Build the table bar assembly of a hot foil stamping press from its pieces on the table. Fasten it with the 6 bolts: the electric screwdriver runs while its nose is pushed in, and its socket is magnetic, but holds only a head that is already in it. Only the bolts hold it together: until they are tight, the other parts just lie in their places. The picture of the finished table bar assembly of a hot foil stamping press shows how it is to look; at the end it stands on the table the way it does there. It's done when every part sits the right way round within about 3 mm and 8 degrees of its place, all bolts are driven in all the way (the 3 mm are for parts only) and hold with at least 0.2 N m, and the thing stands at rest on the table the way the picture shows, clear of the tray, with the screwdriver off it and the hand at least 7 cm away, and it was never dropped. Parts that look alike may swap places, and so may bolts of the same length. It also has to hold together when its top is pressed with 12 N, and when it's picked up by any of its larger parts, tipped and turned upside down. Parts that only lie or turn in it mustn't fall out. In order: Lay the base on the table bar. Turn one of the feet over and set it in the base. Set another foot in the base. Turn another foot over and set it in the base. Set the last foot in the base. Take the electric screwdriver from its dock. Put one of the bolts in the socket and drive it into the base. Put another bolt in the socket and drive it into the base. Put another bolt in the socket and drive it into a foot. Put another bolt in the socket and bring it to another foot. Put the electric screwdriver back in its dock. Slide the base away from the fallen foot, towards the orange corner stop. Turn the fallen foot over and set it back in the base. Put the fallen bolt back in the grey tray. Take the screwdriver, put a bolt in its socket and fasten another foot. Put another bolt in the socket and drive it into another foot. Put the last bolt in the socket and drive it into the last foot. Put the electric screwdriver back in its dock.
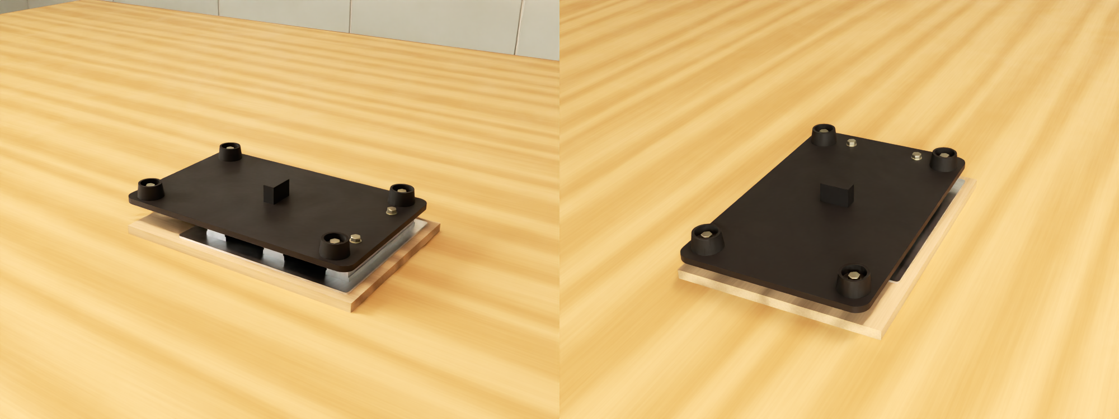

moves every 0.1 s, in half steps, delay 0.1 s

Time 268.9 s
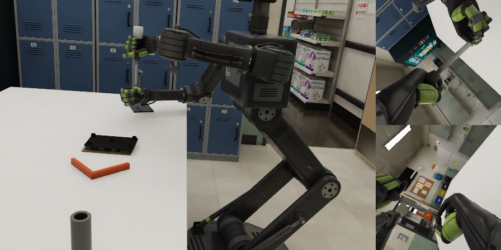C518 R456584605546472416413500452000t518540606i519553607m507545564r490542557l478541552e524599687 L442544598418505443555482418000t535434601i520463569m506465569r491469567l479471565e494528531

hold
hold
hold
Lt499495498
hold
Li502491487
Lr499489482
Ll499489479
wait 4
L502500498t498495496
L502506500m499493487
L502508500
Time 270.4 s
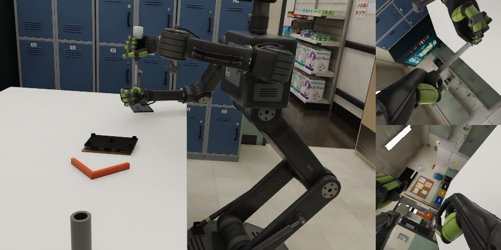C518 R456584605547472416413500452000t518540606i519553607m507545564r490542557l478541552e524599687 L442545598418505443555482418000t536435602i520463569m506465569r491469567l479471565e494528531

L502508500t498495497
L502504500m500493487
R504496497
Lr500489482
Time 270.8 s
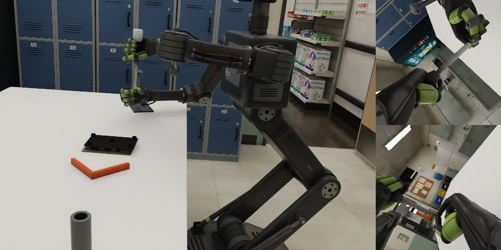C518 R456584605547472416413500452000t518540606i519553607m507545564r490542557l478541552e524599687 L442547598418505443555482418000t536435601i520463569m505465569r491469567l479471565e494530531

Ll498489479
hold
hold
Li501491487
Lr499489482
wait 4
Ll499489479
hold
hold
hold
Lr498489482
L504500497
L504506497
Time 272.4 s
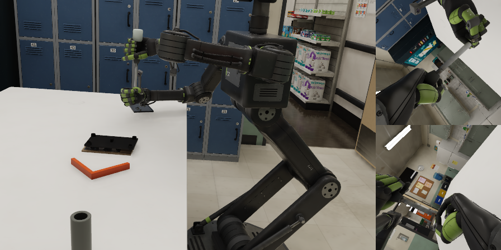C518 R456584605547472416413500452000t518540606i519553607m507545564r490542557l478541552e524599687 L442547598418505443555482418000t535435602i520463569m505465569r491469567l479471565e494530531

L504508497
L504506497m500493487e498516500
Lr499489482l498489479
L504500499e498520502
